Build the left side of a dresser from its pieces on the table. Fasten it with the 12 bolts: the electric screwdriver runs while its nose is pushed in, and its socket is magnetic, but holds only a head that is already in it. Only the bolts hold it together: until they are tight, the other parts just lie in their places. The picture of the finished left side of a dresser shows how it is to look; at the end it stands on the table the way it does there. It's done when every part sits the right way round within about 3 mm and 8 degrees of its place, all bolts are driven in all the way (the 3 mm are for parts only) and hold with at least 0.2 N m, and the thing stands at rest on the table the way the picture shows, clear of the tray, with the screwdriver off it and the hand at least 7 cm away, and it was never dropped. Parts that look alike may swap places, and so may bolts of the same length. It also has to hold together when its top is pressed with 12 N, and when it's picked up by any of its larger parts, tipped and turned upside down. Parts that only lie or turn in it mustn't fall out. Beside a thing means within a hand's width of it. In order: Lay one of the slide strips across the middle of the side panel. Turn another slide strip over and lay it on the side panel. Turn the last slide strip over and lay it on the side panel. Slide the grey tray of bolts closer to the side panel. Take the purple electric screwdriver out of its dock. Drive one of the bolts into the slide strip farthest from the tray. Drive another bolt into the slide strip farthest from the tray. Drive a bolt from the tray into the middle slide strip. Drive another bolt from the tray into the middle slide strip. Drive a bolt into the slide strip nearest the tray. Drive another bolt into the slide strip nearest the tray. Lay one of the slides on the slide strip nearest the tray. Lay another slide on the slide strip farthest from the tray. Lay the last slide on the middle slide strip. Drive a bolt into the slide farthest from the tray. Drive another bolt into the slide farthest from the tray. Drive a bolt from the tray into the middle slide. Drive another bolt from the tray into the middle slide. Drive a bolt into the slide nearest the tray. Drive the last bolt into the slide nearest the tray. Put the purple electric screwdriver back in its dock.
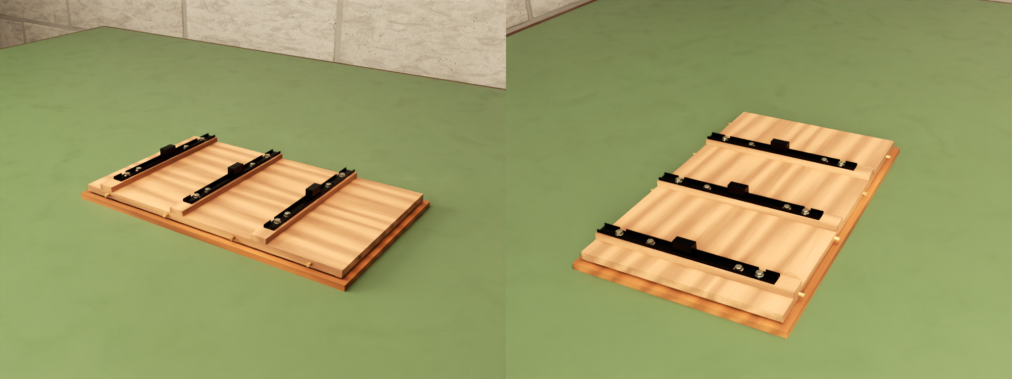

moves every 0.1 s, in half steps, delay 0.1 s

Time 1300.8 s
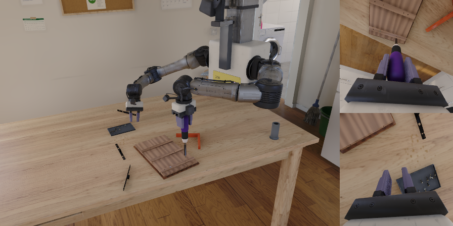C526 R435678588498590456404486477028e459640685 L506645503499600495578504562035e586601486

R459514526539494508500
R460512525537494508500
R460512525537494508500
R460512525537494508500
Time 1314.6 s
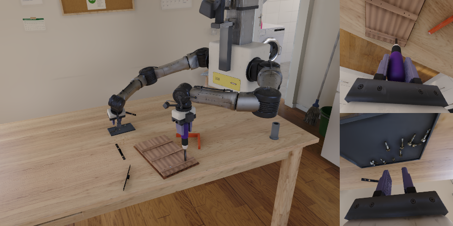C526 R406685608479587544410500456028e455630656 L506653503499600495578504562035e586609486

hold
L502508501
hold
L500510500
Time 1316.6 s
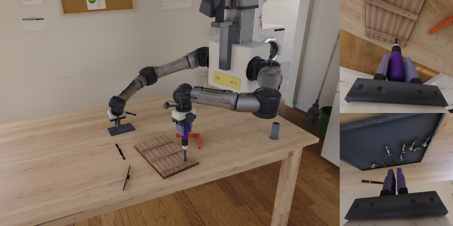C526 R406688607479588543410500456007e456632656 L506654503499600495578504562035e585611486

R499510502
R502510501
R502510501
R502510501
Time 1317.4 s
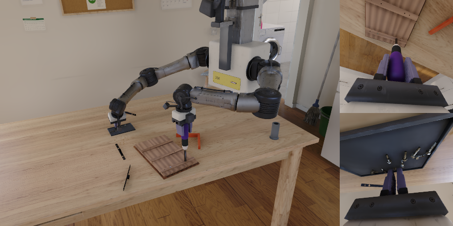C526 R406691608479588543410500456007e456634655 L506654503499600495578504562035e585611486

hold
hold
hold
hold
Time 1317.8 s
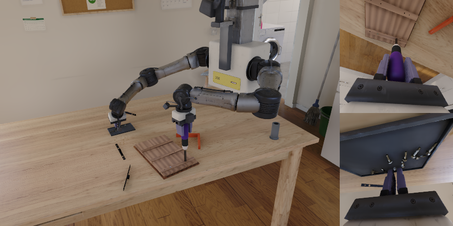C526 R406691607479588543410500456007e456634655 L506654503499600495578504562035e586611486

hold
hold
R500500500500500500497
hold
hold
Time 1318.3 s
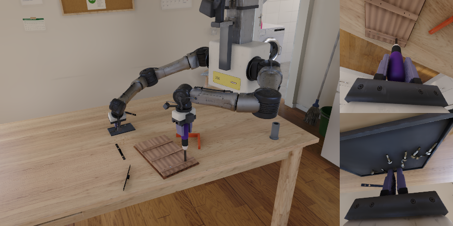C526 R406691607479588543410500456007e456634655 L506654503499600495578504562035e585611486

hold
hold
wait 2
R500498503
R500494503
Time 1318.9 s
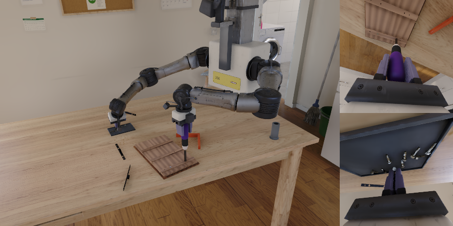C526 R406691607479588543410500456002e456634655 L506654503499600495578504562035e585611486

R500486503
R500478500
R500470500
R500466503
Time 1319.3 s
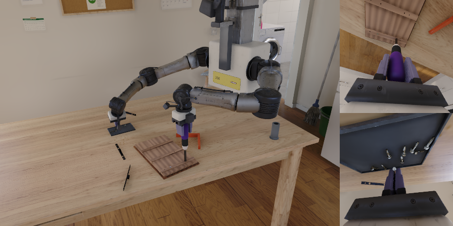C526 R406688607479588543410500456002e456632656 L506654503499600495578504562035e585611486

R500478503
hold
hold
hold
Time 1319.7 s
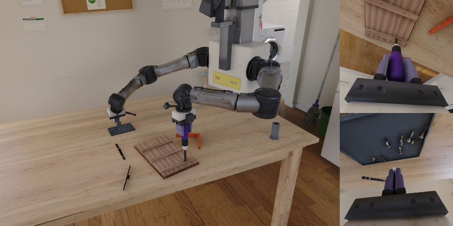C526 R406684608479588543410500456002e455631657 L506654503499600495578504562035e585611486

hold
L502512501
hold
hold
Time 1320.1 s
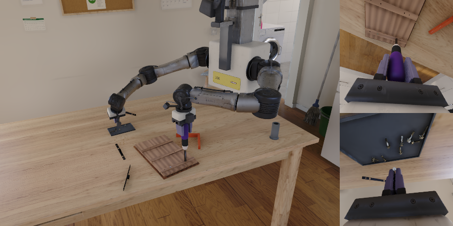C526 R406684608479588543410500456002e455631657 L506654503499600495578504562035e585611486

hold
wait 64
R500498503
R499494502499500502500 L502510501
R500490497498500506500 L500506503
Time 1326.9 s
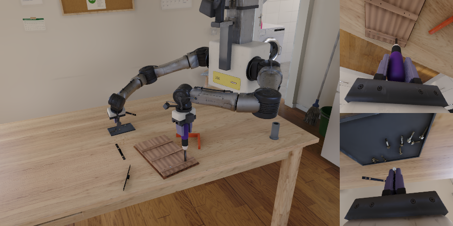C526 R406684608479588543410500456002e455630657 L506654503499600495578504562035e586611486

R500488490493500512500 L499504502
R501488483488500519500 L502504501
R500488477483502525500 L502504504499500502500
R500490474479502530500 L503504510494500501500
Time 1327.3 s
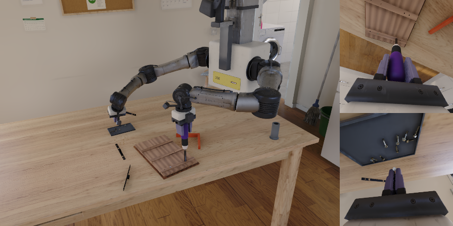C526 R406681605469587538411487456002e455630660 L506654503499600495578504562035e585611486

R501490473478502531500 L503506515489500501500
R505490471479500530500 L504508524483502502500
R509490469478500528500 L508508529479502504500
R510490467475500526500 L507508533476500504500
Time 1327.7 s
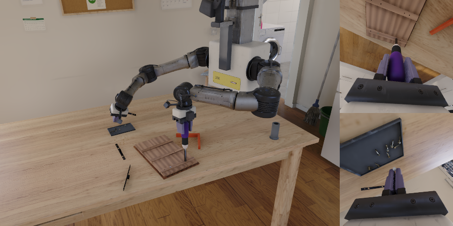C526 R407679599450583524416461461002e455631663 L507654507498599485578511562035e584609486

R514490465470498525500 L506510535474502505500
R515490464469496524500e502504517 L504512534475500503500
R516490467468496521500 L507512531479500504500
R516488467470496519500 L504510524485500503500
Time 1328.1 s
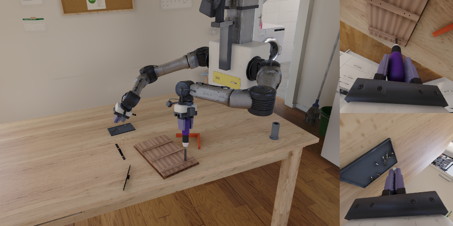C526 R410677592435576506426439471002e455633667 L508654514494594466578525558035e580608488

R520490465468496518500 L502506517492500501500
R523490464466494517500 L501496511497500500500
R526490467466494514500 L501484508
R530486468465492513500 L501470506
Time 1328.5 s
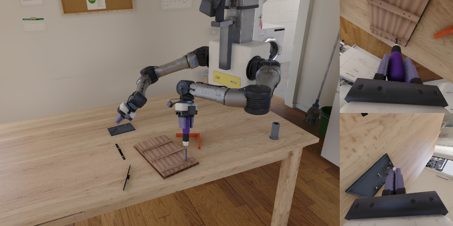C526 R414675584426566486436425486002e456636669 L509654517494592461577529556035e578608489

R533486467465492513500 L499462502
R535488469466490511500 L500466500
R538490471464490510500 L503476500
R540490475464490507500 L502484501
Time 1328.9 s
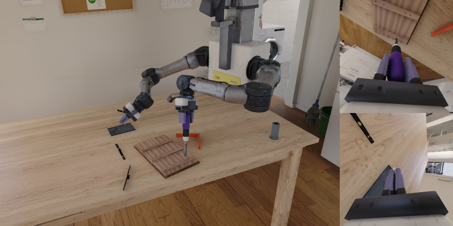C526 R421673577422553466443418502002e458641673 L509648517493592461577530556035e578604489

R541488476465488506500e508520516
R543486478465488506500
R544484479465486506500
R549484480465484503500 L501498498497500500500
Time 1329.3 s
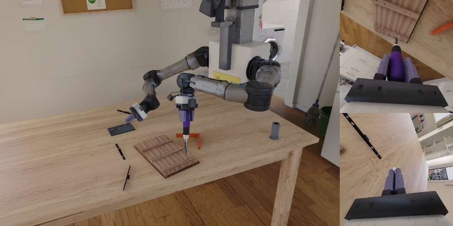C526 R430670572424538447446418520002e461646676 L509646518493592461577530556035e578604489

R550488481466484501500
R555488482466484501500
R558486484466484501500e517528514
R561488489467482500500
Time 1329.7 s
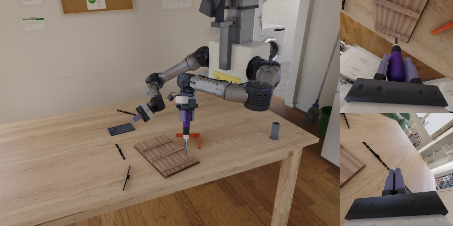C526 R441667568431521431443425534002e464653679 L509646517493591460577530556035e578604489

R564488496467480500500
R566488500468478498500
R566488500468478498500
R562490498471480498506e522530517
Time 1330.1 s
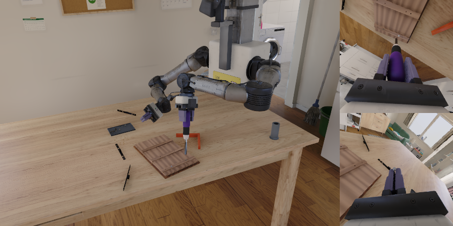C526 R455665567442504418437435542002e470660684 L509647517493591460577530556035e578604489

R555492497474480498500
R542492498478484498500
R528494499486490499500
R516496499493494499500
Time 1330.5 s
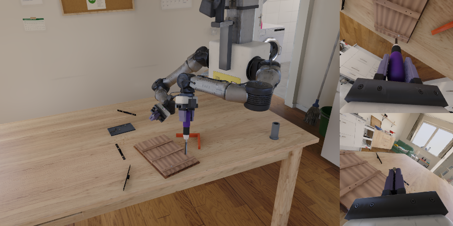C526 R466663566453489412431443544006e474665686 L509646517493591460577530556035e578604489

hold
hold
hold
hold
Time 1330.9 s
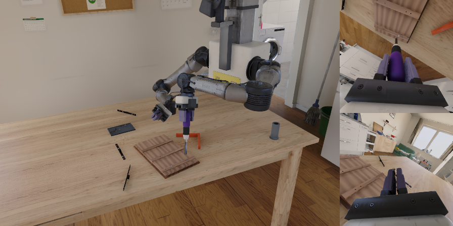C526 R467663566454488412430444544006e474665686 L509646517493591460577530556035e578604489

hold
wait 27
R500500500498500499494 L499496502
R500500500498500496500 L492490507503500500500
R501500498497500490500 L484480511506500499500e487484507
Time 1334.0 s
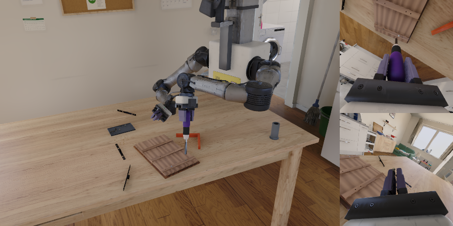C526 R467663566454488412429445545006e474665686 L508646518493592461577529556035e577604489

R501500498495500484500 L470464519508500499500e476458514
R501500498491498475500 L458450528511500499500e464450523
R501500498489498469500 L446438539514500498500
R504500498489498466500 L442434549517500498500
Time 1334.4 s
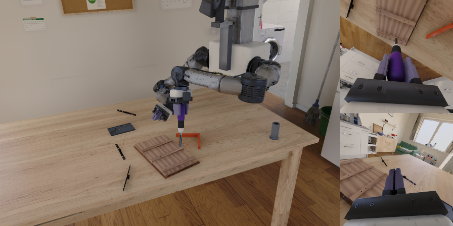C526 R468663566453491412421461547002e475667686 L500637524495595469578523559035e570596494

R504500498487498465500 L443428554518502499500e445464541
R504502498488498463500 L444426555520502498500e452444546
R504502498489496466500 L446424559520500498500
R504500498491498470500 L448426561517500498500e451458553
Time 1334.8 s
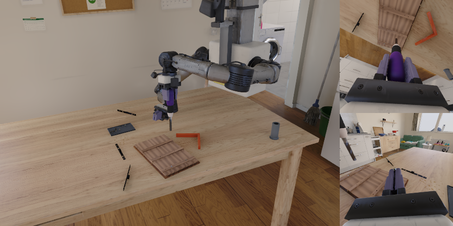C526 R469663565453496412413488547002e477669686 L488622536497599483578513561035e559587503

R503500500493498477500 L451432563516500499500
R503502500495498484500e500500500 L454442563514500498500
R500502500496500492500 L458464561511500499500
L458482561507500501500
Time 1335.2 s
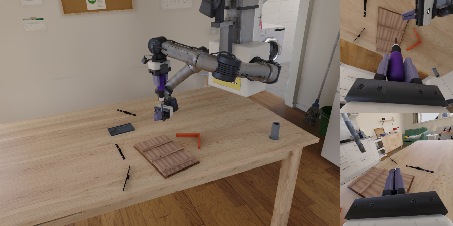C526 R470663565453498412412501547002e477670685 L478610550498600494579505562035e548581515

L462498559
L467506555
L474510546500500500500e473498538
L483510532
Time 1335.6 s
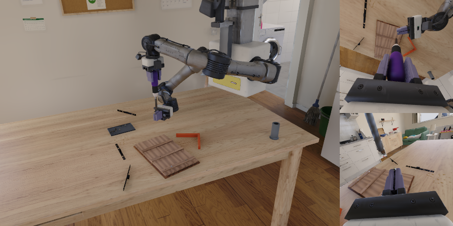C526 R470664565453498412412501547002e478670686 L471611562499600495579504562035e541582525

L492504517
L495500506
hold
L500498500
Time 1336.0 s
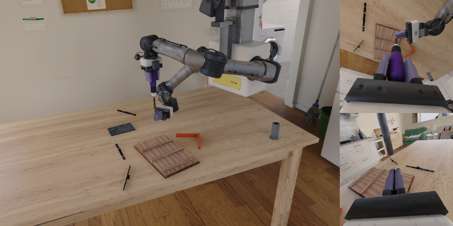C526 R470664565453498412412501547002e478670686 L469612564498600495579504562035e539582527

hold
hold
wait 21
L498500499
L497506500
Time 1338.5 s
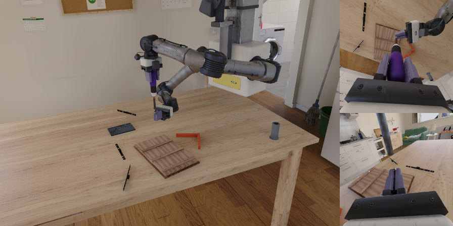C526 R470664565453498412412501547002e478670686 L470612564498600495579504562035e539582527

L497514500
L499520502
L500522500
L501520498
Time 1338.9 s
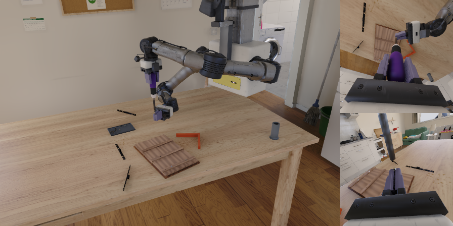C526 R470664565453498412412501547002e478670686 L469616564498600495579504562035e539584526

L501516498
R500498500 L500512500
L500510500
L500508500
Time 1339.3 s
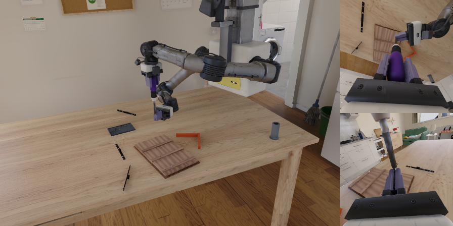C526 R470663565453498412412501547002e478670686 L469619564498600495579504562035e539586525

R500498500498500499500 L500508497
L500510497
L501512498
L500514500
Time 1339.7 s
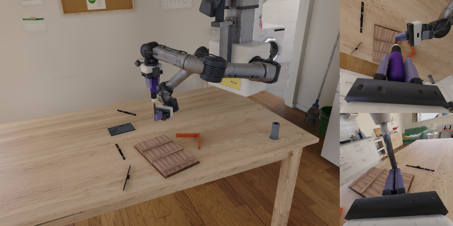C526 R470664565453498412412502547002e478670686 L469620564498600496579504562035e539587525

L500514500
hold
L500508500
hold
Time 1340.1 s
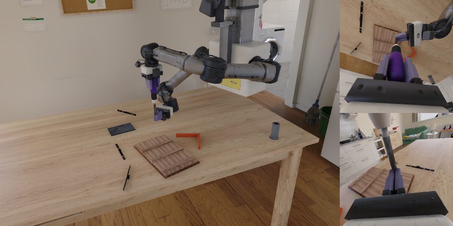C526 R470664565453498412412502547002e478670686 L470621564498600496578504562035e539587525

L500506500
L500500500
L500496500
hold
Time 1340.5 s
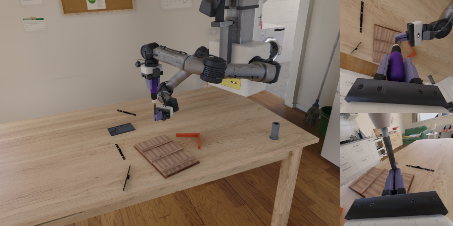C526 R470664565453498412412502547002e478670686 L470621564498600495578504562035e539587525

hold
hold
hold
hold
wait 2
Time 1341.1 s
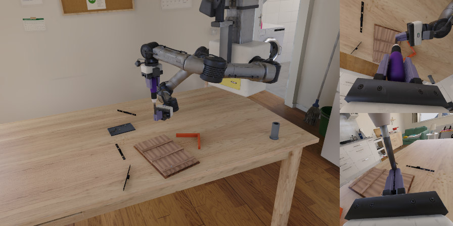C526 R470664565453498412412502547001e478670686 L470620564498600495579504562035e539587525

hold
hold
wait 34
R498496499500500500514
R498498499500500500512 L500502500
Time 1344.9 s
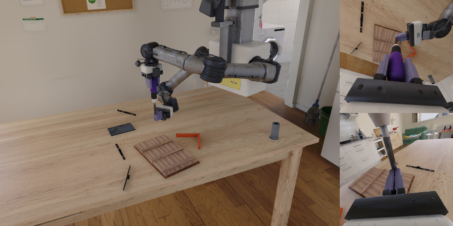C526 R470664565453498412412502547001e478670686 L470620564498600495579504562035e539587525

L500500500
R500498500 L500500500
hold
hold
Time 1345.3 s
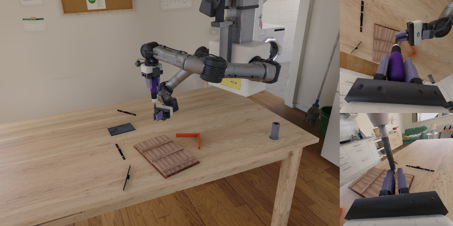C526 R470664565453498412412502547013e478670686 L470620564499600495579504562035e539586525

hold
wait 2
L499496502
L497492500
L498484499e504486501
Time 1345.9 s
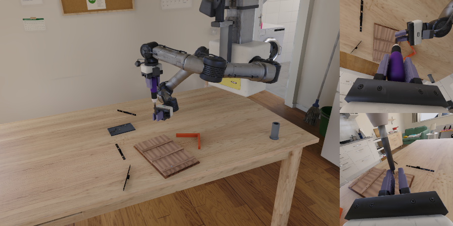C526 R470663565453498412412502547013e478670685 L470620564499600495579504562035e539586525

L499474494
L499476484
R500500500500500500515 L501486470
R498502503501500498500 L505506451
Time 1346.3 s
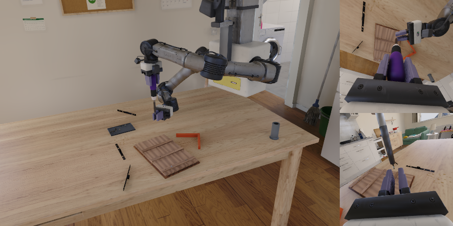C526 R470663565453498412412502547013e478670685 L469616562498600495579504562035e540584525

R495504504501502496500 L509526436
R488506506500506487500 L512540426
R481510511502510478500 L514544417
R475512516502514474500 L514544414e534524453
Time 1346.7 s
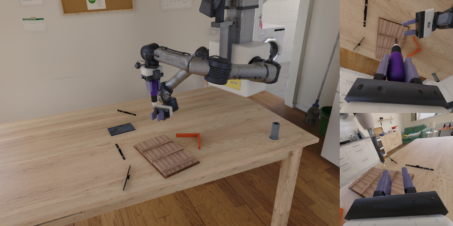C526 R468664566450502413413508550028e478670686 L471622548498600495579504562035e546589515

R471514518503516470500 L510544419
R470516519503516467500e491488505 L510544422
R467516520504516465500 L511546420
R467516520504516465500 L511544420
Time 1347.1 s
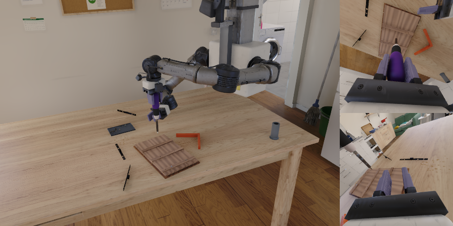C526 R463667570443516419423525559028e476668687 L474633530498600495579504562035e553595507

R468514518504516465500 L511542425
R470512519503516467500 L508538438
R470512519503518467500 L504532455e513512487
R470514519504518465500 L503522477
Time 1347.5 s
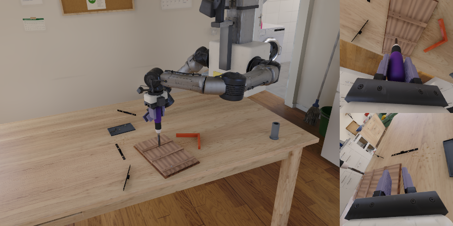C526 R456670574440533427440542568028e475665688 L476642515498600495579504562035e557600502

R471514518504516465500 L501512493
R471516518503516467500 L500506500
R471516518503516467500
R474514518504516465500
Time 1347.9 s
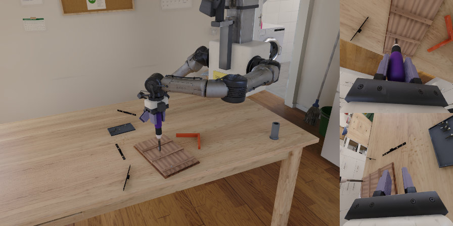C526 R450673578442550436461552576028e473663688 L476645513498600495579504562035e557601502

R474512518504516465500e486486499
R472512519504516465500
R470514519503518467500
R471514518501518466500
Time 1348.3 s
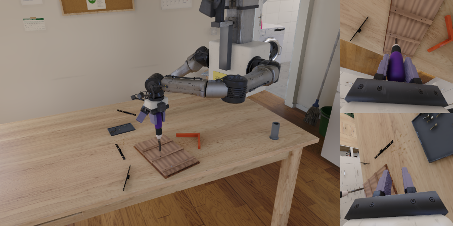C526 R445675582450566444485557581028e471661688 L476644513499600495579504562035e557601502

R474514518503516464500
R474514520504516465500
R474514520504516465500
R475514519503516467500
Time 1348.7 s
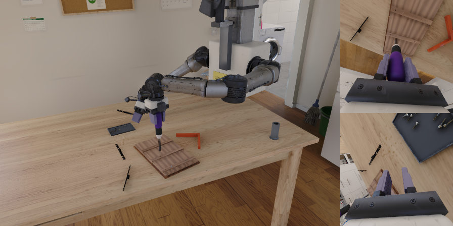C526 R439678586462579451510556582028e470659687 L476644513498600495579504562035e557601502

R474512518503516467500
R472512516504516465500
R472510516504516465500
R475512516503516467500
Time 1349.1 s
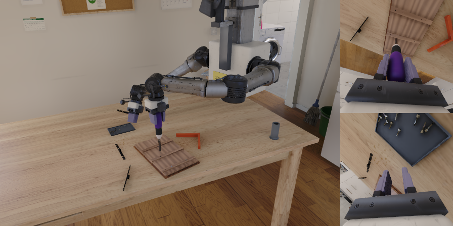C526 R433681590479588457534548581028e468658684 L476644513499600495579504562035e557601502

R475510516503516467500
R474510518504516465500
R474508518504516465500
R474510518503516467500
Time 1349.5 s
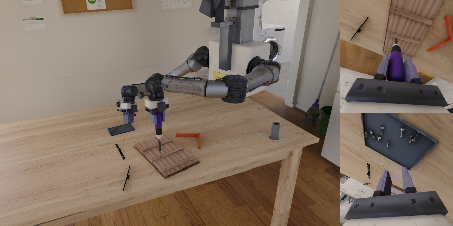C526 R427683593497592461554535577028e467657681 L476644513499600495579504562035e557601502

R475510516503516467500
R475510516504518465500
R476510517503516467500
R479510517503514470500
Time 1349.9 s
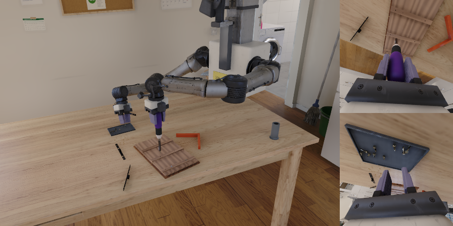C526 R422684596516591462570517569028e465656676 L476644513499600495579504562035e557601502

R481508515504514472500
R484504511503512480500
R489504507503508487500
R494502505501504493500
